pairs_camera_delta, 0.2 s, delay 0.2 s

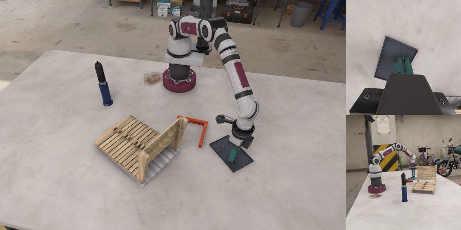R 221 156 894, -2 71 71, -67 51 -53, 6. Camera 765, -1 -71 -70

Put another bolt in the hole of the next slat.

position x=-67 y=-51 z=-3 rotation rx=+5.7 ry=-20.3 rz=+7.1 grip=-2
